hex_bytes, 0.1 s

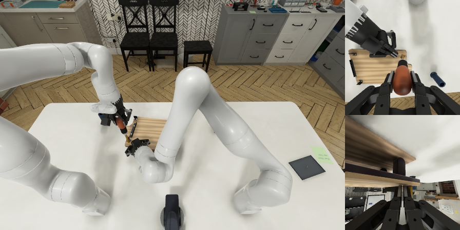R -193 711 394, -46 58 67, -82 -1 -57, 3. L -232 554 418, 0 100 -1, -99 0 12, 34. Camera 1581, 0 77 63, 100 0 0

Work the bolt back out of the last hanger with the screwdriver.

800800800800800800F48800800800800800800B62
